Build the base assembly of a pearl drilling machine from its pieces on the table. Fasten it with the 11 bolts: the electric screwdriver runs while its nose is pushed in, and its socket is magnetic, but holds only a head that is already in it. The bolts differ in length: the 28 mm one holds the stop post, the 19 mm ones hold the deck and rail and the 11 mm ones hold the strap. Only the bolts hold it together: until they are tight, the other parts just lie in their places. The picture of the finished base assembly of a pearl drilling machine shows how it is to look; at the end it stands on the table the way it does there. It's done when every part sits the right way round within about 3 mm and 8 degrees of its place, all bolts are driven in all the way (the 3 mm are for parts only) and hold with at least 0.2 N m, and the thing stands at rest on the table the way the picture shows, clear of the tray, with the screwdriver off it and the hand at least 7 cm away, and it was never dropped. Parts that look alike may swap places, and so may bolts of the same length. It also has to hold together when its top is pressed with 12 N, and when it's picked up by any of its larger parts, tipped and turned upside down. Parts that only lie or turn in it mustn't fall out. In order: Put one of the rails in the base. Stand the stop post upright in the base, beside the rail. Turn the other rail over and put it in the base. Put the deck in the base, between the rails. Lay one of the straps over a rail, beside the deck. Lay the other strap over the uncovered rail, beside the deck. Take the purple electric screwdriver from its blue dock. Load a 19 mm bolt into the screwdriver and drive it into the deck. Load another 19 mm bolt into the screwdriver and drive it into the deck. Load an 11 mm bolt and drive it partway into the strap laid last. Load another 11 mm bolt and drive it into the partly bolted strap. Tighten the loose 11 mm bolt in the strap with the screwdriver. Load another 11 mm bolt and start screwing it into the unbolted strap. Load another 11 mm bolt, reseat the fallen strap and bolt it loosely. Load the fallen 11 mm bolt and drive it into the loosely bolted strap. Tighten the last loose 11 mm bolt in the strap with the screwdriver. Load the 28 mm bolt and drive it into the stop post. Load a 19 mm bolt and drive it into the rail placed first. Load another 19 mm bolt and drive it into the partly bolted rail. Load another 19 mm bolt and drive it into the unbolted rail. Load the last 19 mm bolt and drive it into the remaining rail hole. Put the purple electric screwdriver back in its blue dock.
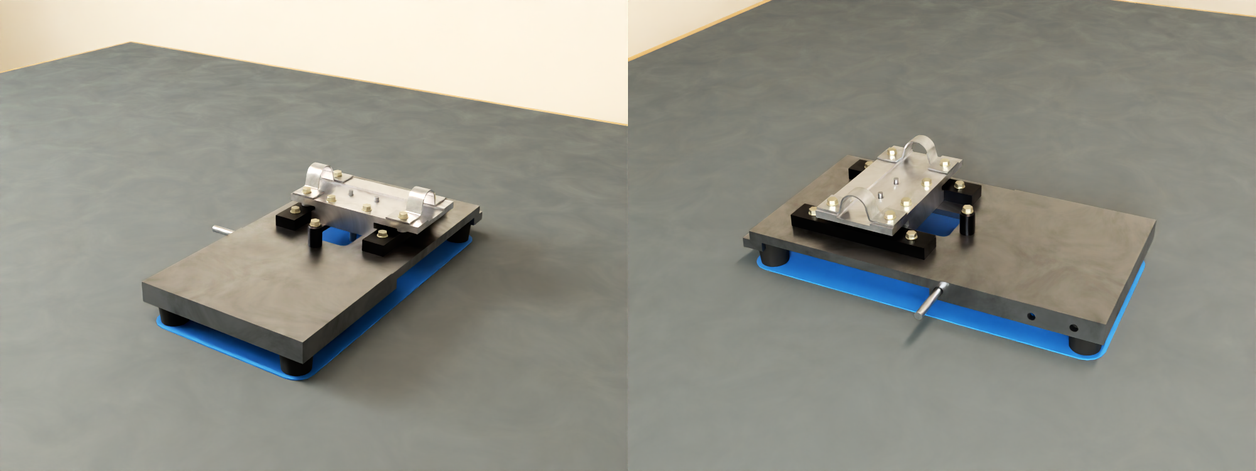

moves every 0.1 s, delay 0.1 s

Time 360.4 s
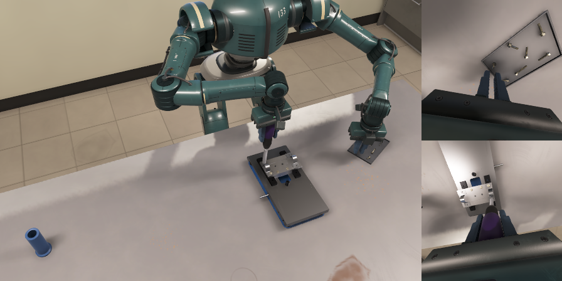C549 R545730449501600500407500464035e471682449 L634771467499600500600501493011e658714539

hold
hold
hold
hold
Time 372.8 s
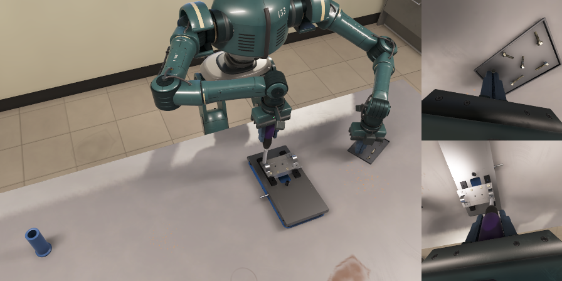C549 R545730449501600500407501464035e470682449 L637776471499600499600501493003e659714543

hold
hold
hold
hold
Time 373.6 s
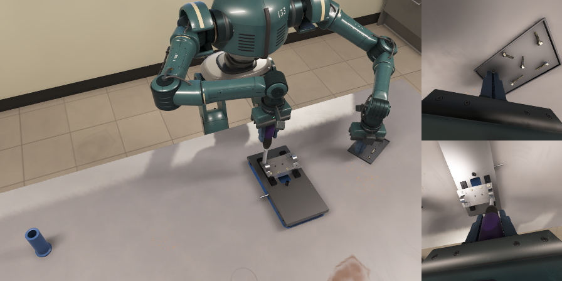C549 R545730449501600500407501464035e470682449 L637776471499600499600501493003e659714543

hold
hold
R499505500
R499498500
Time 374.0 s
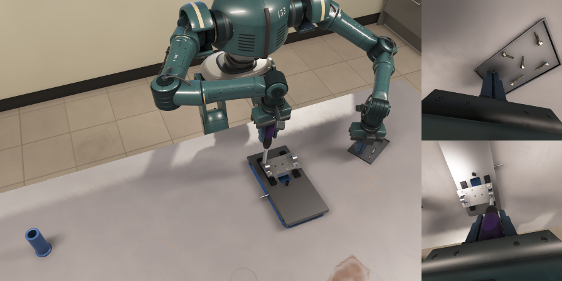C549 R545730449501600500407501464035e470682449 L637776471499600499600501493003e659714543

R499490499
R500481499
R500469497
R503461493
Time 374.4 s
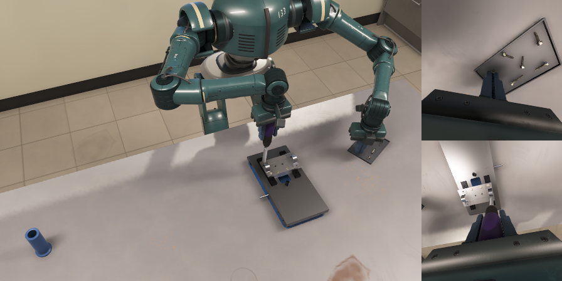C549 R545726448500600500407500464035e471680449 L637776471499600500600501493003e659715543

R506462487
R510475477
R513494471
R511514476
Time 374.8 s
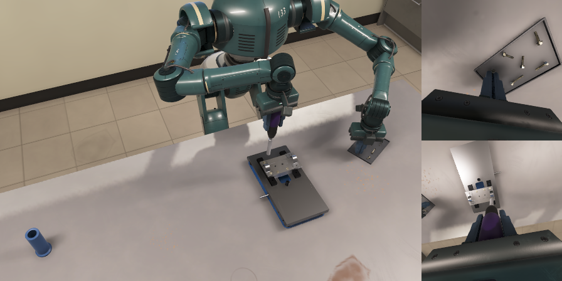C549 R548712442500600500407500464035e475674449 L637776471499600499600501493003e659714543

R507527487
R502528494
R501521498
R500514500
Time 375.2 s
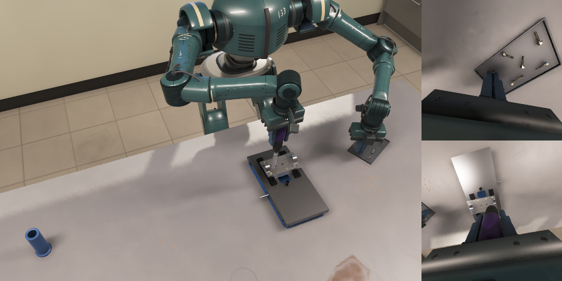C549 R551721435500600500407500464035e478678448 L637776471499600500600501493003e659714543

R500509500
R500505500
hold
hold
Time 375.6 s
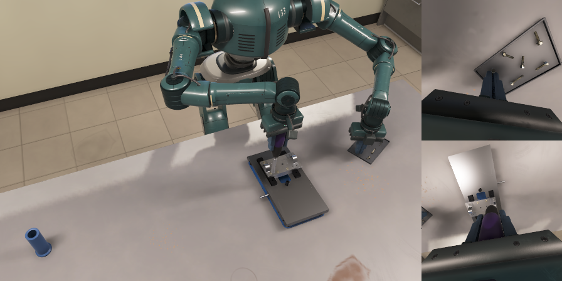C549 R551725435500600500407500464035e478680448 L637776471499600500600501493003e659714543

hold
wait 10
R499503503
R498508505
R498509504
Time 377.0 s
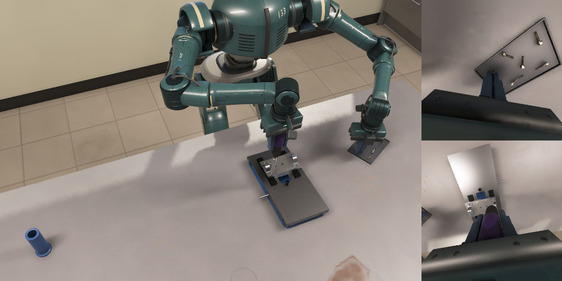C549 R551727436500600500407500464035e477680448 L637776471499600500600501493003e659714543

R499507501
R500507500
hold
R499505501
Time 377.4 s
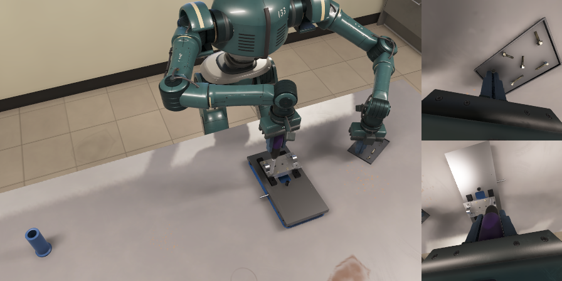C549 R550729437500600499407500464035e476682448 L637776471499600499600500493003e659714543

R499505501
R500506501
hold
hold
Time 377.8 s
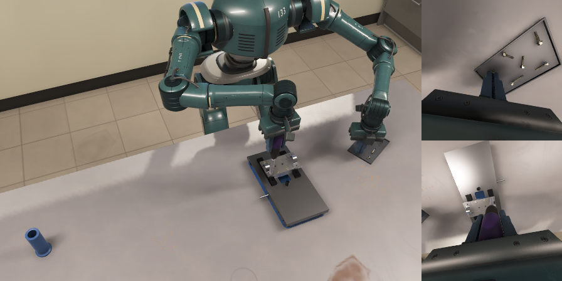C549 R550729437500600499407500464035e476682448 L637776471499600499600500493003e659714543

hold
hold
hold
Re499507500
